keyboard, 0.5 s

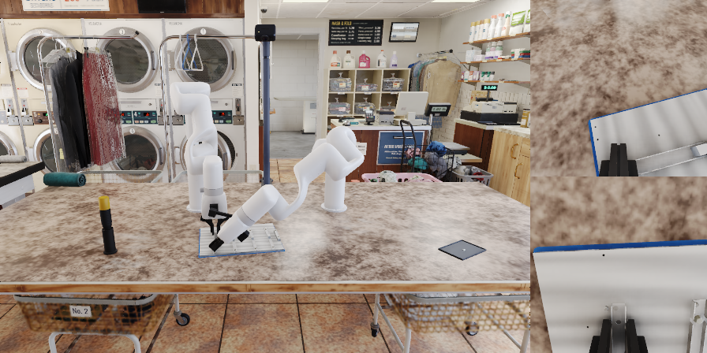R -203 593 1339, 0 100 0, 99 0 11, 11. L -179 587 1184, -70 71 8, 11 0 99, 0. Camera 627, 0 27 96, 100 0 0

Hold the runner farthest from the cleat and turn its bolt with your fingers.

R> x11 L> d3 f9 w3
